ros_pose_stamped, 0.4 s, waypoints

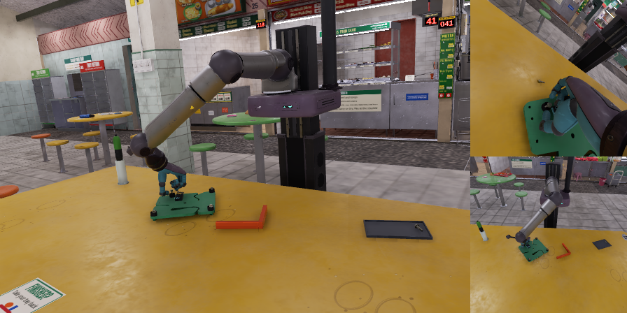R 455 -223 27, -4 -8 -100, -100 1 4, 17, tips 17 24 107, 17 69 108, 7 44 74, -10 40 66, -21 39 59. Base. Camera 1289 724 421, -77 -60 -22, -60 80 -8
pose: {position: {x: 0.4546, y: -0.2233, z: 0.0266}, orientation: {x: 0.702, y: -0.711, z: 0.016, w: 0.041}}
gripper: {position: 0.0172}
thumb: {thumb_x: 0.0166, thumb_y: 0.0242, thumb_z: 0.1069}
index: {index_x: 0.0169, index_y: 0.0692, index_z: 0.1081}
middle: {middle_x: 0.0067, middle_y: 0.0435, middle_z: 0.0739}
ring: {ring_x: -0.0095, ring_y: 0.0400, ring_z: 0.0658}
little: {little_x: -0.0214, little_y: 0.0392, little_z: 0.0595}
base: {forward: 0.0000, left: 0.0000, turn_left: 0.000}

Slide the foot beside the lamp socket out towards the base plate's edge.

pose: {position: {x: 0.4534, y: -0.2227, z: 0.0142}, orientation: {x: 0.703, y: -0.711, z: 0.000, w: 0.002}}
gripper: {position: 0.0174}
thumb: {thumb_x: 0.0166, thumb_y: 0.0240, thumb_z: 0.1069}
index: {index_x: 0.0166, index_y: 0.0692, index_z: 0.1081}
middle: {middle_x: 0.0067, middle_y: 0.0435, middle_z: 0.0740}
ring: {ring_x: -0.0095, ring_y: 0.0400, ring_z: 0.0659}
little: {little_x: -0.0213, little_y: 0.0393, little_z: 0.0589}
